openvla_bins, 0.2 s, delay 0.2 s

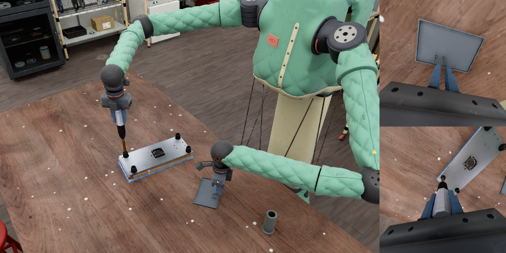R -292 -28 1353, 0 79 62, 99 8 -10, 29. L 120 258 1324, 0 79 62, 26 -60 76, 12. Base. Camera 1061, 0 -78 -62

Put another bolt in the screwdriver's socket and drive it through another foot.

128 129 129 128 128 128 44 128 128 128 128 128 128 28 128 128 128
